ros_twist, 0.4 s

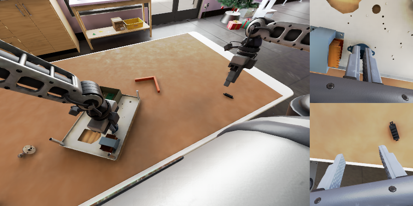R 300 -516 884, -22 17 -96, 19 -96 -21, 59. L 346 50 811, 0 0 -100, 79 -62 0, 7. Base. Head -25 54. Camera 106 -31 1238, 53 -25 -81, -42 -91 0

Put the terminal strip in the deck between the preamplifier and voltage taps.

right_twist: {linear: {x: -0.030, y: -0.146, z: -0.155}, angular: {x: -0.26, y: -0.45, z: 0.45}}
right_gripper: {position: 0.056}
left_twist: {linear: {x: 0.000, y: 0.000, z: 0.000}, angular: {x: 0.00, y: 0.00, z: 0.00}}
left_gripper: {position: 0.005}
cmd_vel: {linear: {x: 0.000, y: 0.000}, angular: {z: 0.000}}
head: {pan: 0.00, tilt: 0.00}
